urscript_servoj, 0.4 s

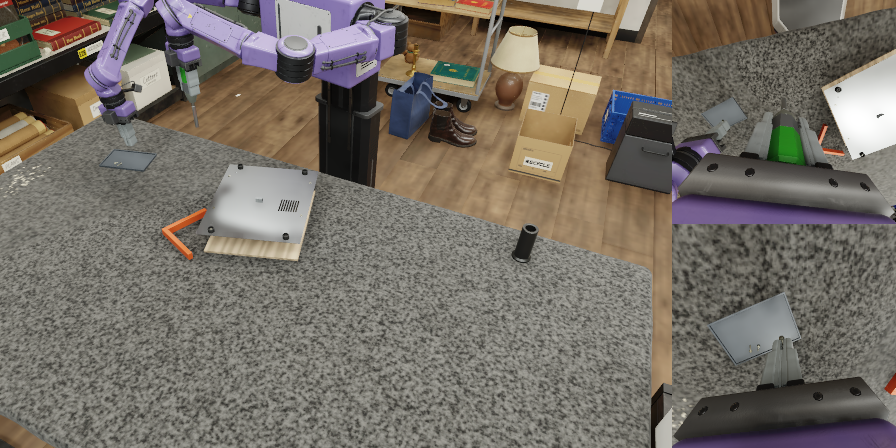R joints 109 51 41 83 -43 -70 19, 532 -355 88, -6 12 -99, -27 95 13, 2. L joints 87 -13 104 69 -51 -129 117, 423 -166 275, -2 0 -100, 18 98 0, 33. Torso joints 765. Base. Camera 1252 940 919, -62 -45 -65, -60 80 1
servoj([1.8967, 0.8881, 0.7118, 1.4408, -0.7486, -1.2185, 0.3393]) # right
rq_move(250) # right
servoj([1.5238, -0.2267, 1.8115, 1.2051, -0.8905, -2.2445, 2.0463]) # left
rq_move(165) # left
set_torso([0.765])
set_base([0.000, 0.000, 0.0000])

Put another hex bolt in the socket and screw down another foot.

servoj([1.8443, 0.9146, 0.7307, 1.3544, -0.2330, -1.4371, 0.5706]) # right
rq_move(252) # right
servoj([1.5276, -0.2259, 1.8126, 1.2069, -0.8862, -2.2467, 2.0495]) # left
rq_move(192) # left
